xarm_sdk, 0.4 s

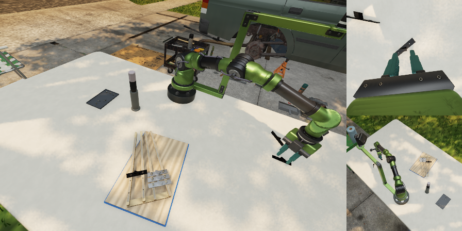R 185 562 39, 0 -1 -100, 52 86 0, 32. Camera 721 275 562, -66 -29 -69, -47 88 8
arm.set_servo_cartesian([184.7, 561.9, 38.8, -179.8, 0.4, 148.9])
arm.set_gripper_position(286)

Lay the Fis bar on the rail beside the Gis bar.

arm.set_servo_cartesian([182.5, 563.2, 18.4, -179.8, 0.4, 149.0])
